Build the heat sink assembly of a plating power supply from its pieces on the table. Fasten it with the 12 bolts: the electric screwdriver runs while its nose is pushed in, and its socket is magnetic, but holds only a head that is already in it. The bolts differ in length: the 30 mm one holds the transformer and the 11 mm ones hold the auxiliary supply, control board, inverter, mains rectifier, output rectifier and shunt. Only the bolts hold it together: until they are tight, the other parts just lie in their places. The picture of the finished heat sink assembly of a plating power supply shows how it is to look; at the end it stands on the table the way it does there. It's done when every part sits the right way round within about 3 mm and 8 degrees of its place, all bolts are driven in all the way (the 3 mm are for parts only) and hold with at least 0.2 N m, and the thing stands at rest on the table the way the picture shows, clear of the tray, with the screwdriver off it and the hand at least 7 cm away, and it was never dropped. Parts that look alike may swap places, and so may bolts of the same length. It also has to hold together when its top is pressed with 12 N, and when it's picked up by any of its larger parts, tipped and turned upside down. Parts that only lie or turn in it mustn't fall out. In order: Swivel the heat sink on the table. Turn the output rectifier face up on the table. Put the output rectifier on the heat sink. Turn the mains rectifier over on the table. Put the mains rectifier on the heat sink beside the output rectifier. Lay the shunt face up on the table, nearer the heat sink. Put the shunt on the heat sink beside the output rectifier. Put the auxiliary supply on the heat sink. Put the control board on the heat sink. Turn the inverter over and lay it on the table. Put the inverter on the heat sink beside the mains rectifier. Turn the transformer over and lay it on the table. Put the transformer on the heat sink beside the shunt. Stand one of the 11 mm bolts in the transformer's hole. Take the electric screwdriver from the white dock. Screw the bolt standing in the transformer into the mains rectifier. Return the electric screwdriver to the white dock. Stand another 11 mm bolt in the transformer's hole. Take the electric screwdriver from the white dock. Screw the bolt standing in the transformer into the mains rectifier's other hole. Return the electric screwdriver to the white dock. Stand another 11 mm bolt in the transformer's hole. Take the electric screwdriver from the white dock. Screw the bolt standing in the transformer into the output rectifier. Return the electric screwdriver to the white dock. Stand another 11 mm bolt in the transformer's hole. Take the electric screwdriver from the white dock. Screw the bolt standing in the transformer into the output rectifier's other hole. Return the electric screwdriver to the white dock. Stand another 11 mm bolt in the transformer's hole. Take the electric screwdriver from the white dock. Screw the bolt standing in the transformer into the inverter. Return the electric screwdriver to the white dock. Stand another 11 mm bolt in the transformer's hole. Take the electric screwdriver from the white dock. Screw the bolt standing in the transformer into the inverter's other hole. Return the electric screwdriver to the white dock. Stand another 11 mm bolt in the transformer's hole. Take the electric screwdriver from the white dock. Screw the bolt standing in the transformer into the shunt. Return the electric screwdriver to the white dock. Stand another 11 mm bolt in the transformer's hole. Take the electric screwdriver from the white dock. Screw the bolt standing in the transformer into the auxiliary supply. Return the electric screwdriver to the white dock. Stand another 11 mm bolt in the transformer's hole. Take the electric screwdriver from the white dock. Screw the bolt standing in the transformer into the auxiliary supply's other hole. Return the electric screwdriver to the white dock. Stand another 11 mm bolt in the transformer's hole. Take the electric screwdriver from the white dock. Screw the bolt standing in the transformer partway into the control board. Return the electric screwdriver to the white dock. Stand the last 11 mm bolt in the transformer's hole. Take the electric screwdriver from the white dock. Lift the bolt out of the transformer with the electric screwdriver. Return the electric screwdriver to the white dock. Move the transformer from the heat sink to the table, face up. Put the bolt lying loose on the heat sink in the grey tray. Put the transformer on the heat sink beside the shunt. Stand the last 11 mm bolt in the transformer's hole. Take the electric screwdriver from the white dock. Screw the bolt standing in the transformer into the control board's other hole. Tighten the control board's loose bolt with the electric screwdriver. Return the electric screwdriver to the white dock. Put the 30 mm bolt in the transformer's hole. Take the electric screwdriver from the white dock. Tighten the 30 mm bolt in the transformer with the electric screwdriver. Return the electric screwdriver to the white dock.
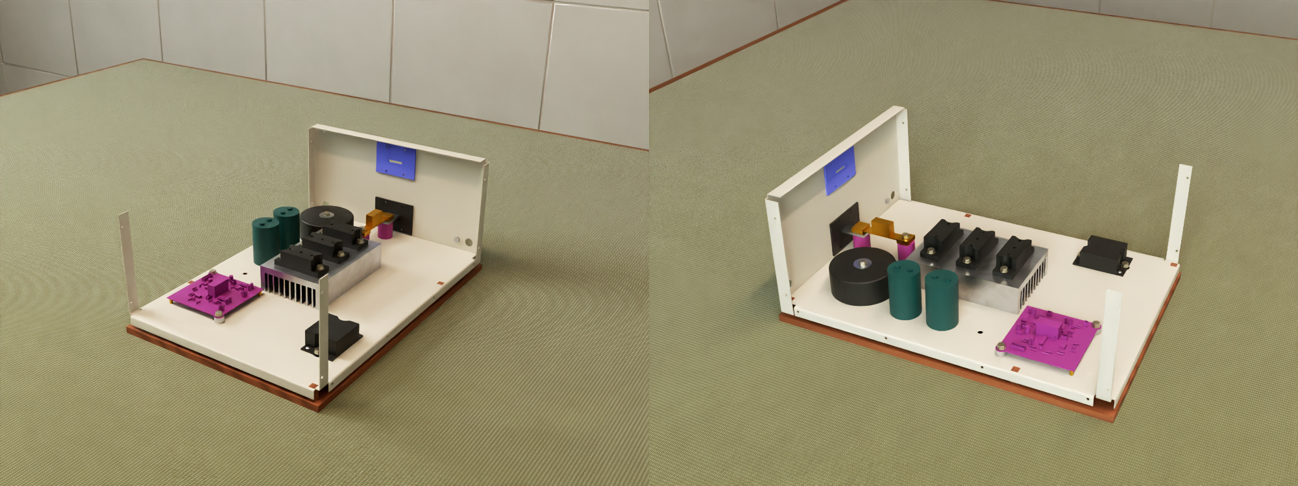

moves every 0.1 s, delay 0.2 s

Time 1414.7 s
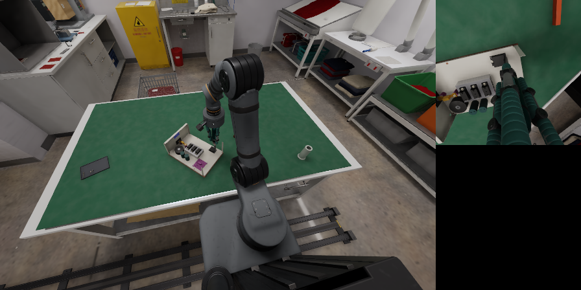C553 R498657381501600500600499495030e516546340

hold
hold
hold
hold
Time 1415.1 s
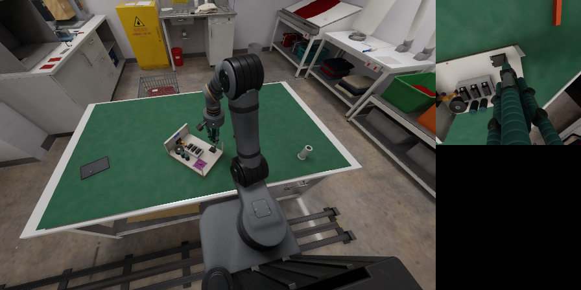C553 R498657381501600500600499495030e516546340

R500504500
hold
R500503500
hold
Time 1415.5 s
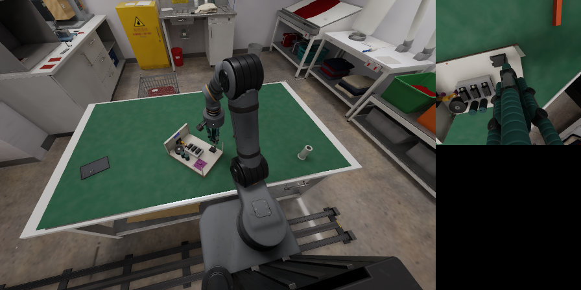C553 R498657381501600500600499496030e516546340

hold
Re496501501
hold
hold
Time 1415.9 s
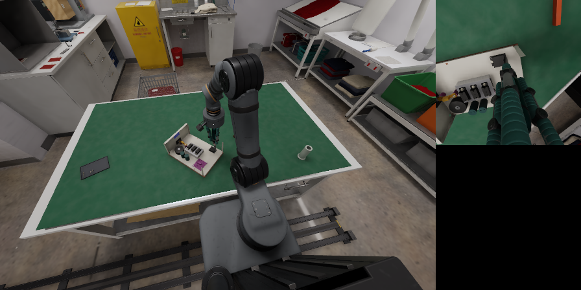C553 R498657381501600500600499495030e516546340

hold
hold
hold
hold
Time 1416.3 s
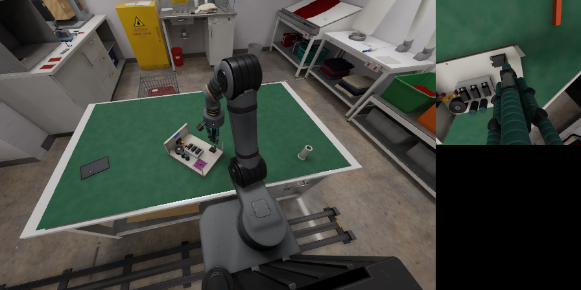C553 R498657381501600500600499495030e515546339

R500502500
R500501500
R500497500
R500492500
R499484500
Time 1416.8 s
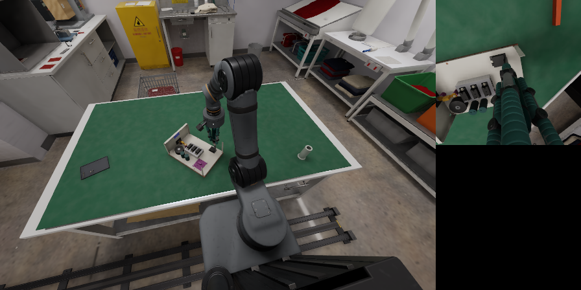C553 R498657381501600500600499495030e515546339

R499472500
R500463500
R501456501
R502453500
